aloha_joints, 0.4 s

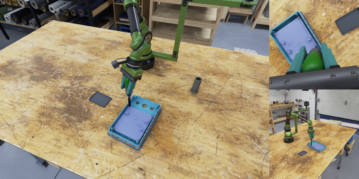R joints 27 21 52 105 -57 64 -125, 437 67 934, 29 -17 -94, -50 -87 0, 37. Camera 924 304 1481, -65 -26 -72, -36 93 -2
[0.477, 0.373, 0.908, 1.834, -0.999, 1.120, -2.185, 0.39]

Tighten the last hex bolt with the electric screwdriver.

[0.474, 0.379, 0.904, 1.841, -1.003, 1.110, -2.173, 0.29]
